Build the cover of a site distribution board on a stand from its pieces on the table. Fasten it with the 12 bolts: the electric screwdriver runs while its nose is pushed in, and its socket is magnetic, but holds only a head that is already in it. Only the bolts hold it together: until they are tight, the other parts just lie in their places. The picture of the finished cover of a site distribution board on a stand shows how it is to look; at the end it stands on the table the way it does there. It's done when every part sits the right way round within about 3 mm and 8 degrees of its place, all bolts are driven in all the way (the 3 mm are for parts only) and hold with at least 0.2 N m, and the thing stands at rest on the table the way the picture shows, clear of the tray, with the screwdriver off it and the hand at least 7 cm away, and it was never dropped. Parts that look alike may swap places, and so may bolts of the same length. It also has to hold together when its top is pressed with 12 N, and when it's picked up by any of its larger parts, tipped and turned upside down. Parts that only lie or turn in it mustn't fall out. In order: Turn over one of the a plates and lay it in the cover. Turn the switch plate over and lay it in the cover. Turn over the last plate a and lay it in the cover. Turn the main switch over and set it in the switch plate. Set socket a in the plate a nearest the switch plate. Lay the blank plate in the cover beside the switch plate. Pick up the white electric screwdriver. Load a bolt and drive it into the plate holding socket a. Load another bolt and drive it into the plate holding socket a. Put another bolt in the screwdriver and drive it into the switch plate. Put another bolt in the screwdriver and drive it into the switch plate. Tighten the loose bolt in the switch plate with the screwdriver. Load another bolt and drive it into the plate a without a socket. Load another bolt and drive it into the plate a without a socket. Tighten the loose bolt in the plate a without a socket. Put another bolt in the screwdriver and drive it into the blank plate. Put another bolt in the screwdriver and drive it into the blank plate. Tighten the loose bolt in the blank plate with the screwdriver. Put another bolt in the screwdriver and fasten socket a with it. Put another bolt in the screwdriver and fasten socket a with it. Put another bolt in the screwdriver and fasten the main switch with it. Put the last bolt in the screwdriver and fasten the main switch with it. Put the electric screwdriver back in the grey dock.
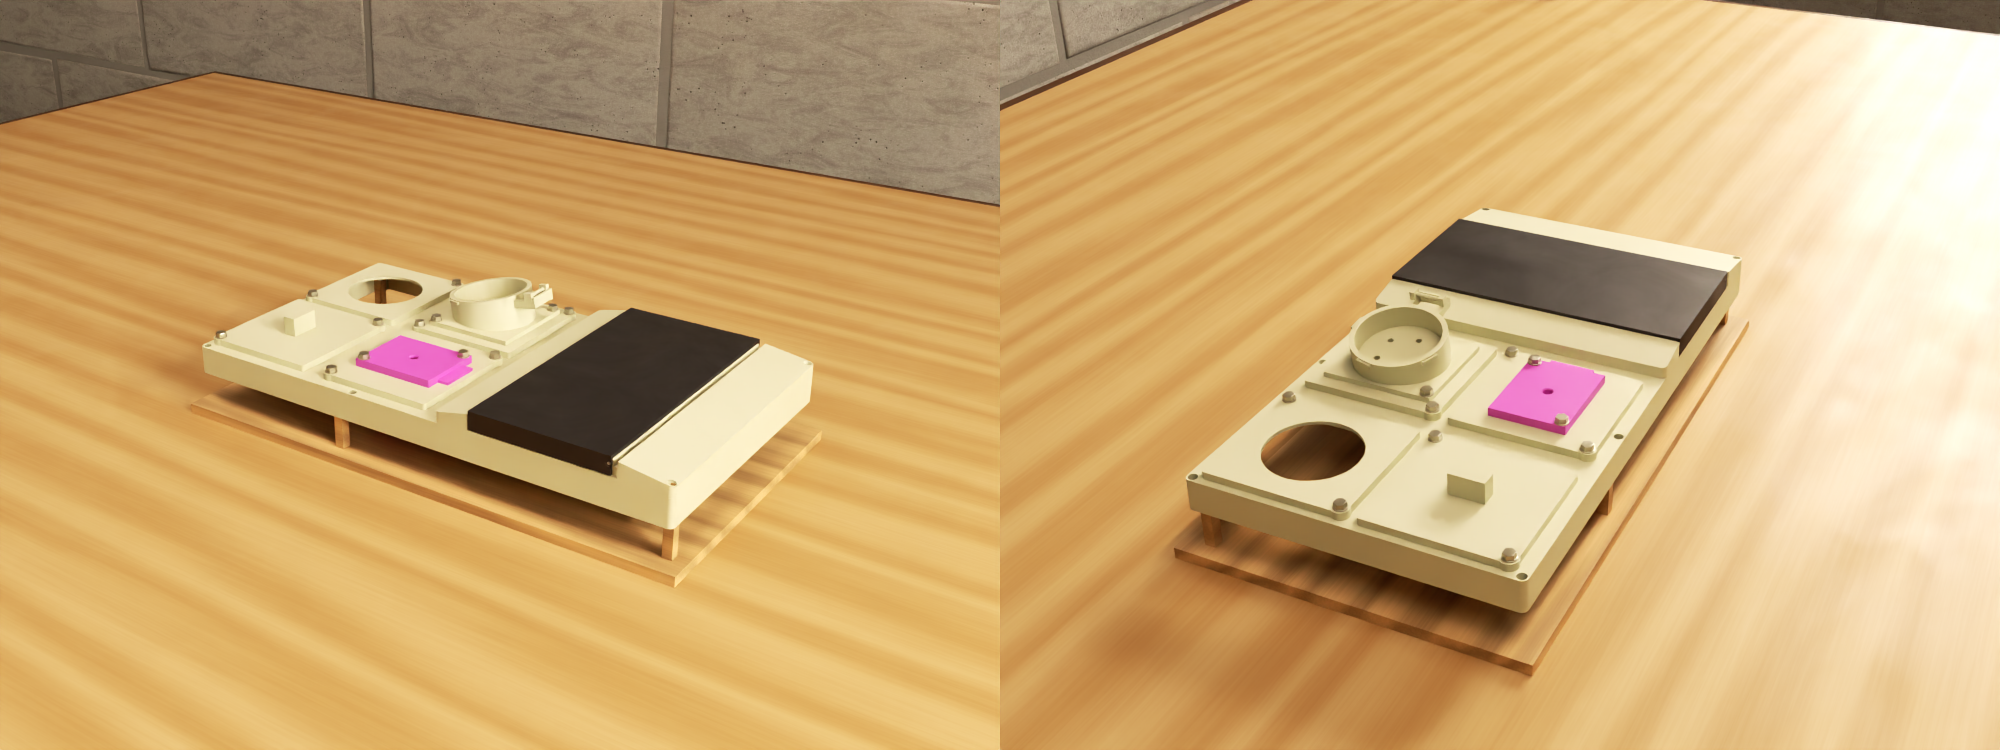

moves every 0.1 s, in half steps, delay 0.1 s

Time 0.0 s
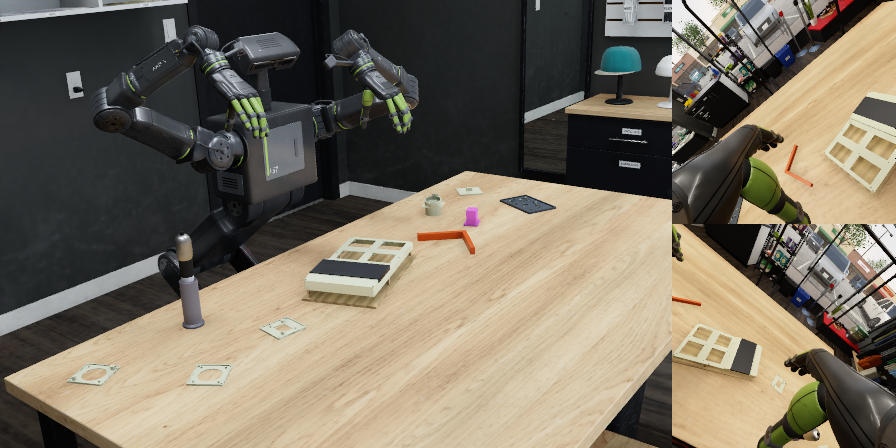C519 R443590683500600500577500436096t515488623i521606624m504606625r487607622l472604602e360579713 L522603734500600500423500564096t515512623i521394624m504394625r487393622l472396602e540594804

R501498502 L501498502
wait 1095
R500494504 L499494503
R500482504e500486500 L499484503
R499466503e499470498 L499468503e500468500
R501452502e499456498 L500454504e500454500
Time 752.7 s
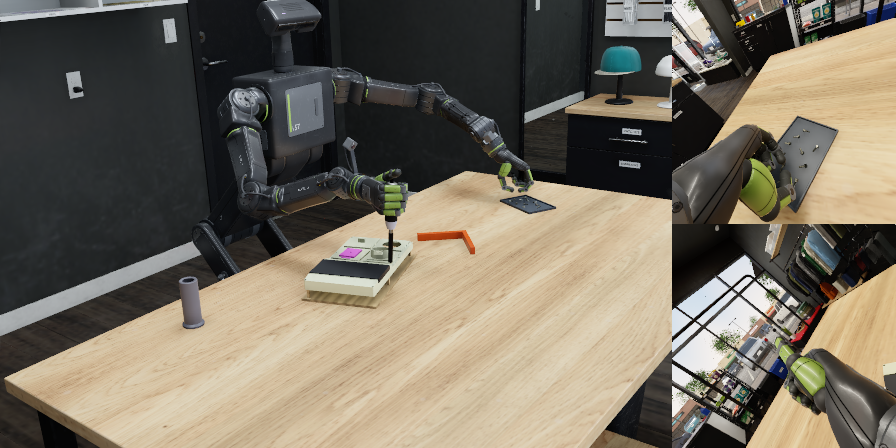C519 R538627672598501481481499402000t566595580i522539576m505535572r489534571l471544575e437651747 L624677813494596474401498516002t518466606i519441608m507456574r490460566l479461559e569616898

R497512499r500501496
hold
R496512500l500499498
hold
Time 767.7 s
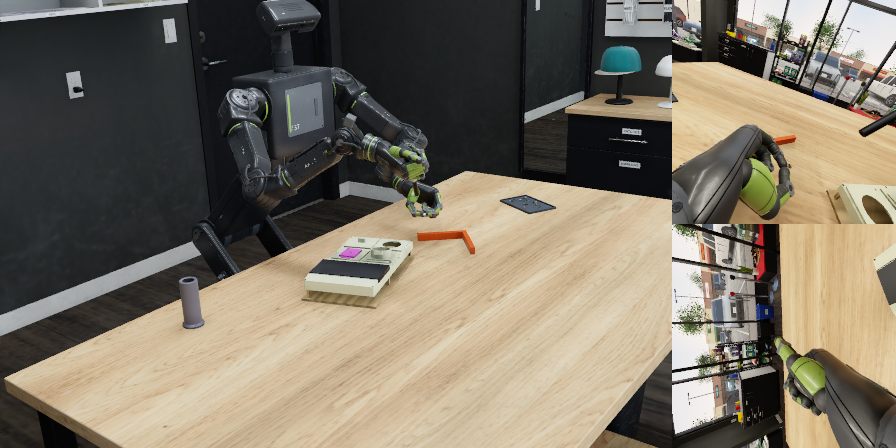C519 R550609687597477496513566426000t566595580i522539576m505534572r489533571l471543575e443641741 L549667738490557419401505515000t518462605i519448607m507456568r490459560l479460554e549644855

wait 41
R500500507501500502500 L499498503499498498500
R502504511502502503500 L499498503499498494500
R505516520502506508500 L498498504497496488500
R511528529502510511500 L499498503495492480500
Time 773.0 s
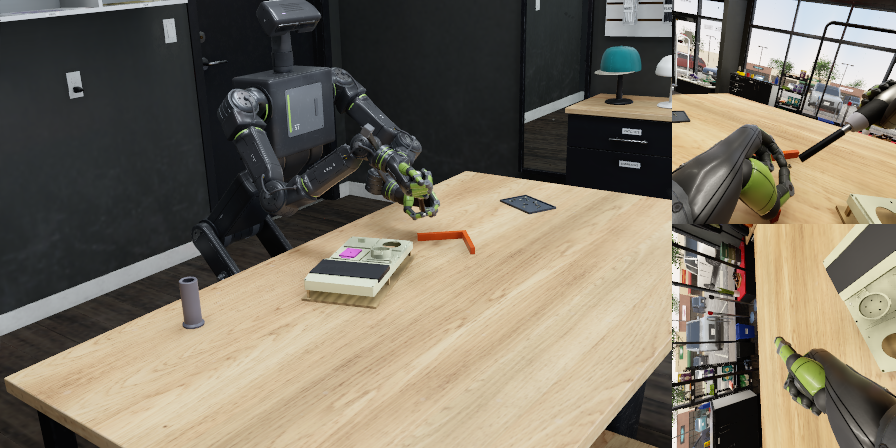C519 R555629701597494478488569429000t566595580i522539576m505534572r489533571l471543575e453654756 L549667738513551415405530504000t518462605i519448607m507456568r490459560l479460554e543648852

R501500509
R500498504
R499498503501500502500
R499496503
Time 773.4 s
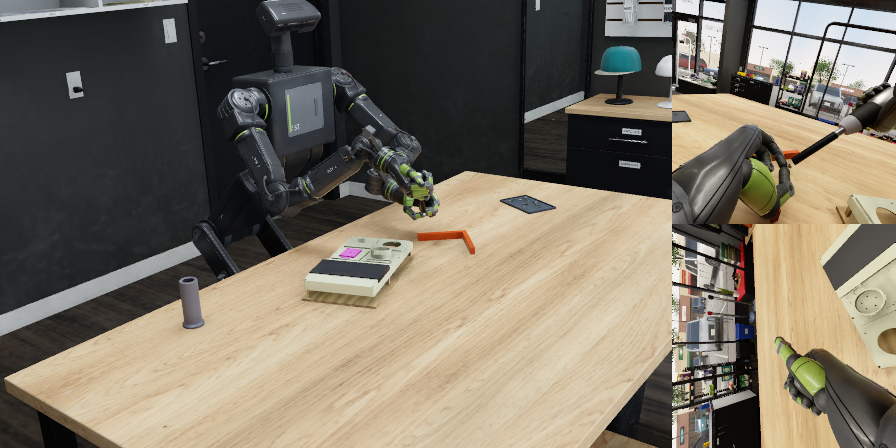C519 R556630702597494478488569429000t566595580i522539576m505534572r489533571l471543575e453654757 L549667738513551415405530504000t518462605i519448607m507456568r490459560l479460554e543648852

hold
hold
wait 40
Lt500499500
hold
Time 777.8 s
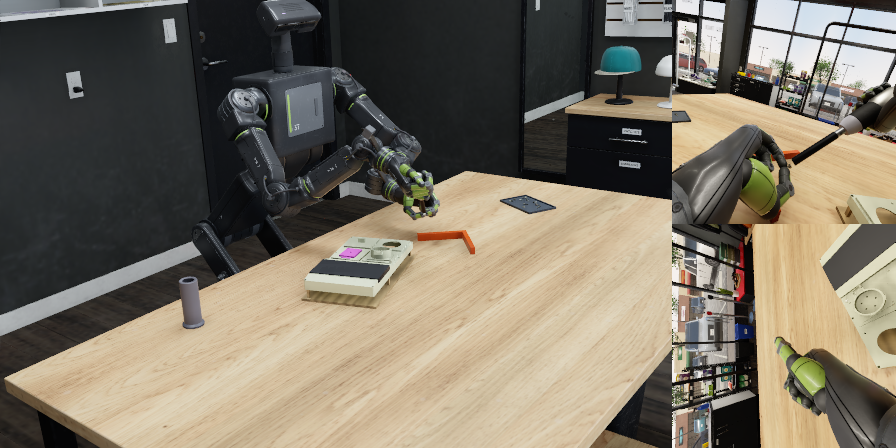C519 R556629702597494478488569429000t566595580i522539576m505534572r489533571l471543575e453654757 L549667738513551415405530504000t518462605i519448607m507456568r490459560l479460554e543648852

hold
hold
Li501502499
hold
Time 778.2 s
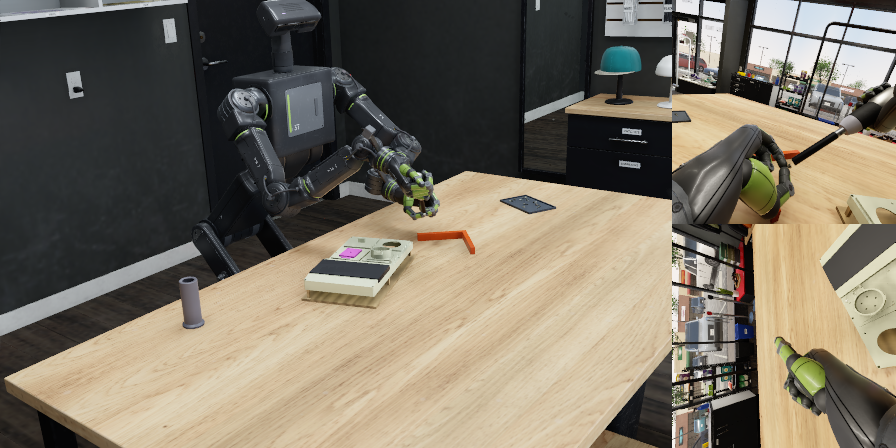C519 R556629702597494478488569429000t566595580i522539576m505534572r489533571l471543575e453654757 L549667738513551415405530504000t518462606i519448607m507456568r490459560l479460554e543648852

Li500502499
Lt500498499m500500499
hold
hold
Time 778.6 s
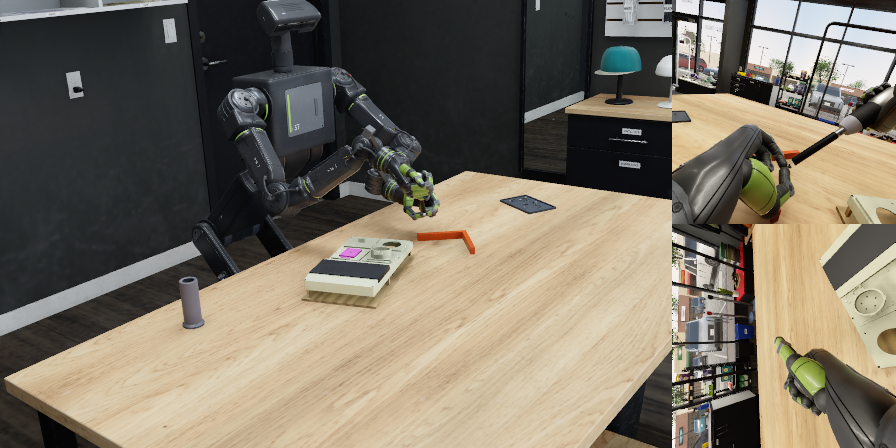C519 R556629702597494478488569429000t566595580i522539576m505534572r489533571l471543575e453654757 L549667738513551415405530504000t518462606i519449607m507456567r490459560l479460554e543648852

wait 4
L499496503
L499494503
L498490504
L498488504e505492497
L497488502
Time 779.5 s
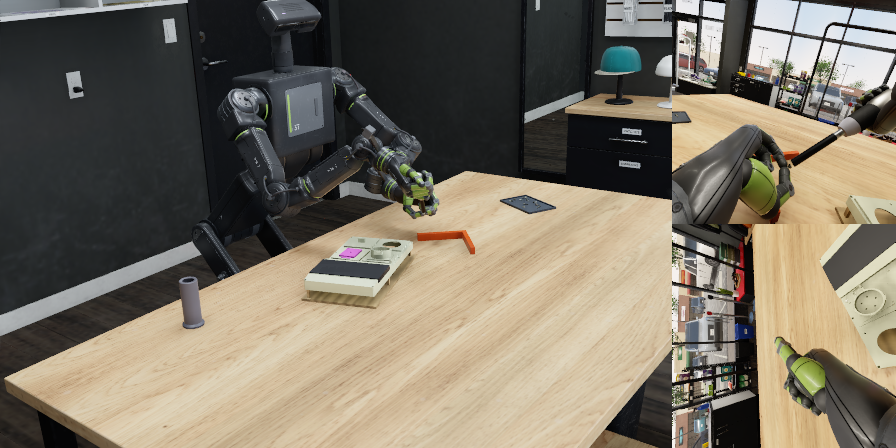C519 R556629702597494478488569429000t566595580i522539576m505534572r489533571l471543575e453654757 L549666739513551415405530504000t518462606i519449607m507456567r490459560l479460554e544647852

hold
L497494499
hold
hold
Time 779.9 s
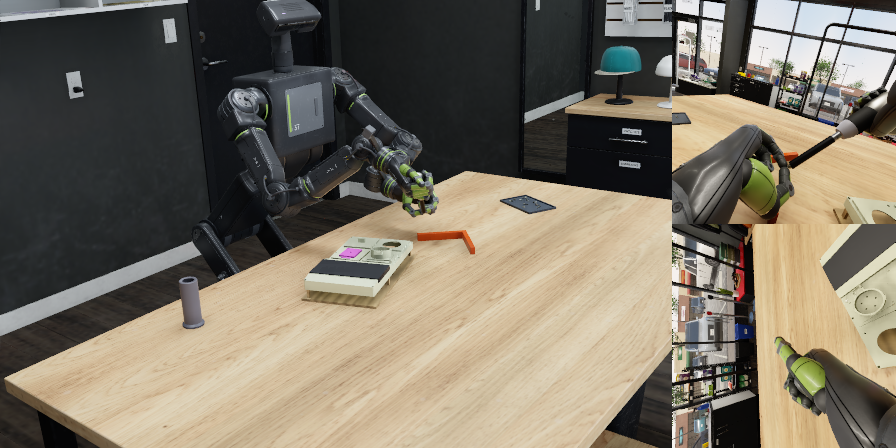C519 R556629702597494478488569429000t566595580i522539576m505534572r489533571l471543575e453654757 L549665738513551415405530504000t518462606i519448607m507456567r490459560l479460554e544647852

hold
hold
L499496503
hold
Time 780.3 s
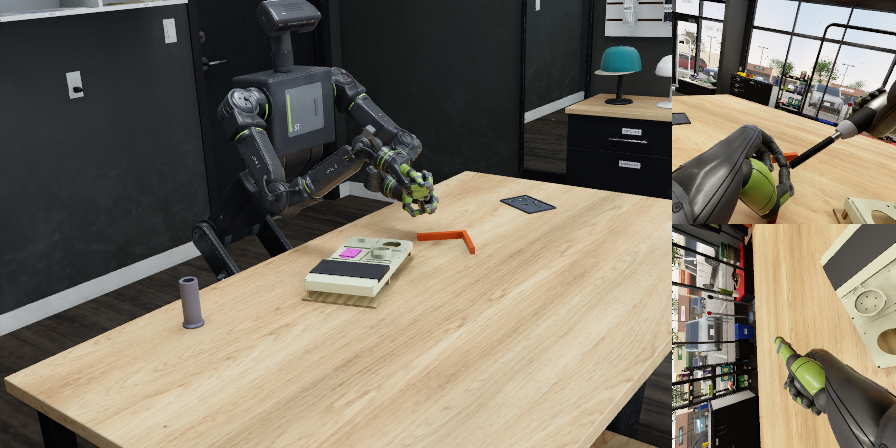C519 R556629702597494478488569429000t566595580i522539576m505534572r489533571l471543575e453654756 L549665738513551415405530504000t518462606i519448607m507456567r490459560l479460554e544647852

L499496503
hold
L501496502
hold
hold
